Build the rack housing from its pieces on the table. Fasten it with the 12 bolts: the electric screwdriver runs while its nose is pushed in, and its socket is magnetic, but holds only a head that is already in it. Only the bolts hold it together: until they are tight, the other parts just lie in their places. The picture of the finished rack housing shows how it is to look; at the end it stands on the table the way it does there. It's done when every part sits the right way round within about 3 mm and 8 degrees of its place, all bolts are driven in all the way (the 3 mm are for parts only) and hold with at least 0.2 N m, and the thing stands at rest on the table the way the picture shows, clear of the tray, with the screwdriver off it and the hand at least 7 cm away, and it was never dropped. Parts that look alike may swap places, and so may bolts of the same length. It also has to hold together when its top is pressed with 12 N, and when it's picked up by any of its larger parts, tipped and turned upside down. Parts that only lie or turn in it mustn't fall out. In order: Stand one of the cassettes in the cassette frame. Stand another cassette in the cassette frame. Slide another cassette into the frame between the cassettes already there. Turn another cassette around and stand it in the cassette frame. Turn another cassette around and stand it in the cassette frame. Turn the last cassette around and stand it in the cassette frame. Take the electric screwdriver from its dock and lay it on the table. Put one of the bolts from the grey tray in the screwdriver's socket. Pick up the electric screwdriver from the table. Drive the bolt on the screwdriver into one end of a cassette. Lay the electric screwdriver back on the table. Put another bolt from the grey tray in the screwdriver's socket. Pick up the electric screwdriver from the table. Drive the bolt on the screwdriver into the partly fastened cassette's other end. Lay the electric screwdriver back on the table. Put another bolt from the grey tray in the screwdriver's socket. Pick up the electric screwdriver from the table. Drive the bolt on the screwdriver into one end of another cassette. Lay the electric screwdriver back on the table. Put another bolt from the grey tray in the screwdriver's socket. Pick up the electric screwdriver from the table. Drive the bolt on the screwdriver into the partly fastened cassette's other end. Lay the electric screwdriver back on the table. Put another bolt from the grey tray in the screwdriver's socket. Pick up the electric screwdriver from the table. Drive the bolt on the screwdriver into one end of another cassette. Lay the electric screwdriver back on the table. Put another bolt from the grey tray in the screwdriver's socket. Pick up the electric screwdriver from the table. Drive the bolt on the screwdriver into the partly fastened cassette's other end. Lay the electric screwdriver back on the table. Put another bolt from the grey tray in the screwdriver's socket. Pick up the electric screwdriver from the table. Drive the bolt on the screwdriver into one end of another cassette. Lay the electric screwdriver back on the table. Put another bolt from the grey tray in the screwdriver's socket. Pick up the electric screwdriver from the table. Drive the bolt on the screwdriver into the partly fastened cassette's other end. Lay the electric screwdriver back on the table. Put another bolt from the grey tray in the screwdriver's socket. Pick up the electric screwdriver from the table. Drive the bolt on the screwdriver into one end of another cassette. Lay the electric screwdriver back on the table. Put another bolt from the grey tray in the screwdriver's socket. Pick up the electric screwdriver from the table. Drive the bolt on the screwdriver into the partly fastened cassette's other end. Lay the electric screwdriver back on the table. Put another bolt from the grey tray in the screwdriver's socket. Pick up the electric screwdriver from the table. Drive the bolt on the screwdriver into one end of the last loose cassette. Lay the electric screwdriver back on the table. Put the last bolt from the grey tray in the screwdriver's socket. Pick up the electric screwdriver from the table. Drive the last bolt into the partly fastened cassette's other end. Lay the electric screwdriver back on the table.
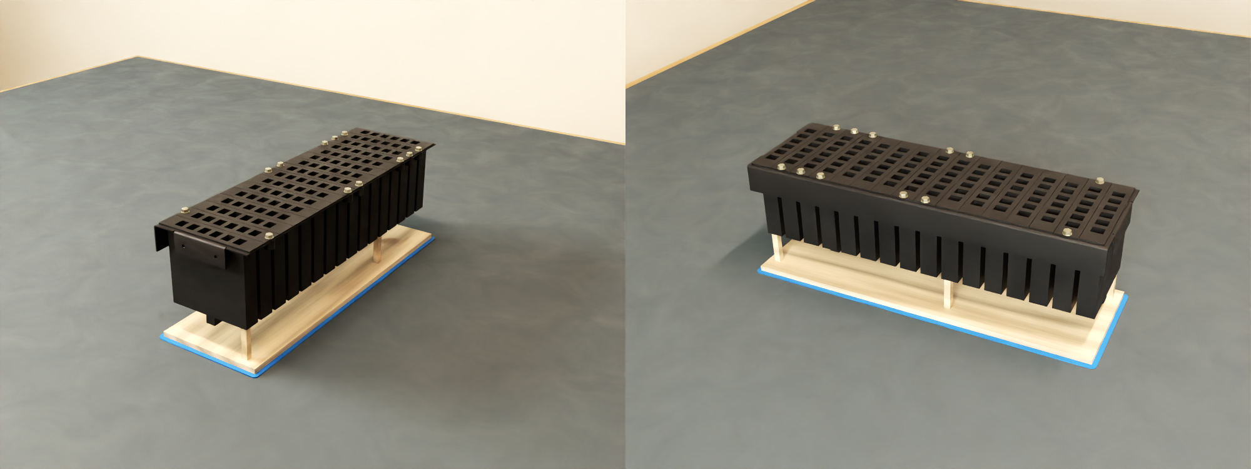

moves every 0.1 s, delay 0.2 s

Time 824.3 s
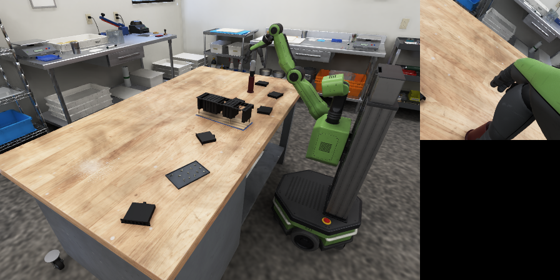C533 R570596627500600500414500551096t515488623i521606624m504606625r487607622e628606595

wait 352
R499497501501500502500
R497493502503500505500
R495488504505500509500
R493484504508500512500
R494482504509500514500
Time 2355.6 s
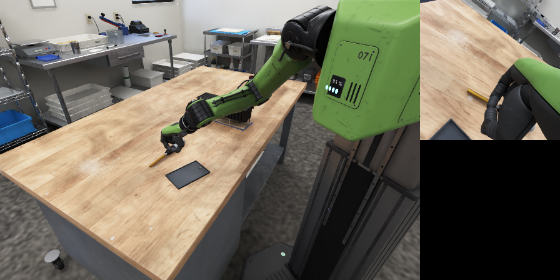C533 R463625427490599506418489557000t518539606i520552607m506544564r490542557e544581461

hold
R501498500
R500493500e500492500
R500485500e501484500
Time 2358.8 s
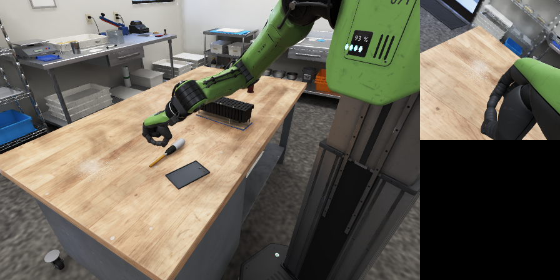C533 R456604406489599504410488542000t518539606i520552607m506544564r490542557e530560452

hold
hold
hold
hold
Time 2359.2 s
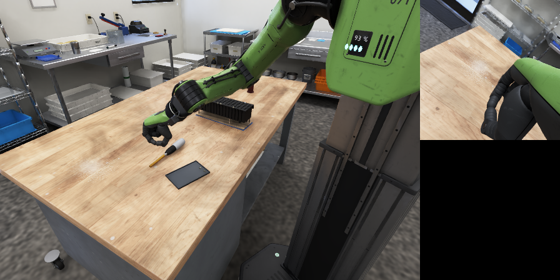C533 R456604406489599504410488543000t518539606i520552607m506544564r490542557e530560452

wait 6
R498502501
R492509505499502500500
R486518510499504500500
R481527516498505500500
R480532520498505500500
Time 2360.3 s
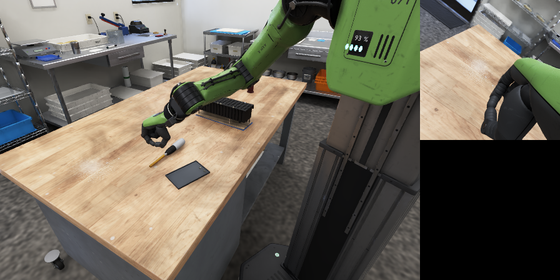C533 R453607407489599504411489544000t518539606i520552607m506544564r490542557e530560452

R480534524498506500500
R482534527497506501500
R486533529497506501500
R489532530498506501500
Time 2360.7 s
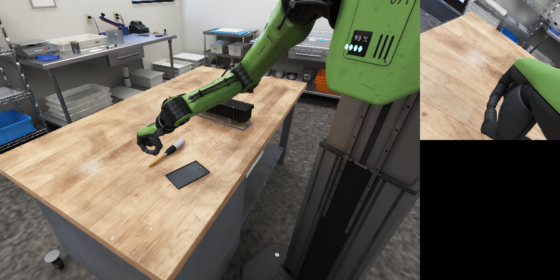C533 R445621416490600501415491552000t518539606i520552607m506544564r490542557e529563449

R491531531498506500500
R494529530498506500500
R497525527498506501500
R499521523498505501500
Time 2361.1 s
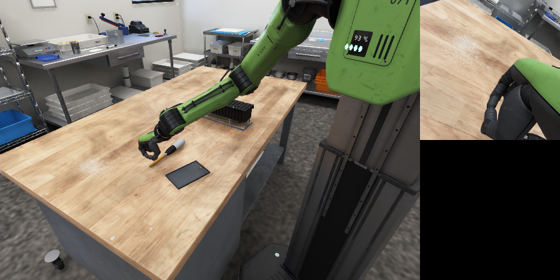C533 R441636429490599499420493560000t518539606i520552607m506544564r490542557e529564447

R501515518499503500500
R501510512500502500500
R500504506
hold
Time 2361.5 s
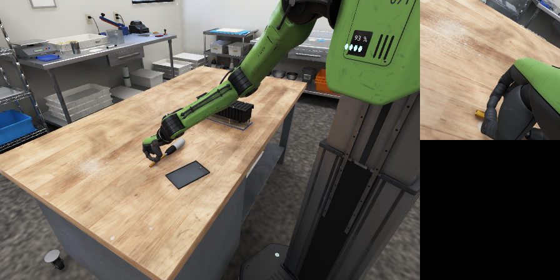C533 R440644438489599497424494565000t518539606i520552607m506544564r490542557e528565446

hold
hold
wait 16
Rt501503499
hold
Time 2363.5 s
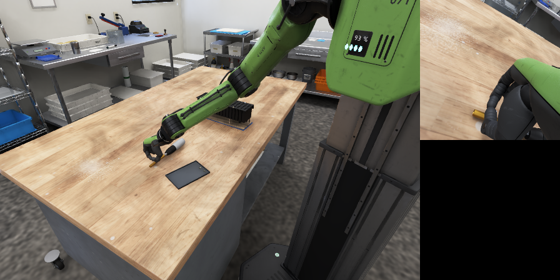C533 R440645439489599497424494565000t518539606i520552607m506544564r490542557e528565445

hold
R499502500499500501500
R496504499498499501500
R494504497498499502500
